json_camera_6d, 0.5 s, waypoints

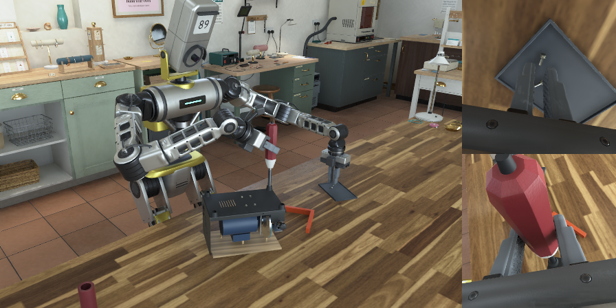R 128 -20 1302, 69 35 63, 55 32 -77, 33. L 423 108 1693, -1 93 38, 72 26 -64, 11. Base. Camera 1531, 0 -93 -38
{"right": {"position": [0.128, -0.020, 1.302], "rotation": [0.472, -0.881, -0.029, 0.549, 0.319, -0.773], "gripper": 0.033}, "left": {"position": [0.423, 0.108, 1.693], "rotation": [0.689, -0.269, 0.673, 0.725, 0.263, -0.637], "gripper": 0.011}, "base": [0.000, 0.000, 0.000]}

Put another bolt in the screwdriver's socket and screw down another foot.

{"right": {"position": [0.128, -0.017, 1.304], "rotation": [0.477, -0.878, -0.027, 0.549, 0.322, -0.771], "gripper": 0.024}, "left": {"position": [0.424, 0.109, 1.693], "rotation": [0.688, -0.271, 0.674, 0.726, 0.263, -0.636], "gripper": 0.011}, "base": [0.000, 0.000, 0.000]}
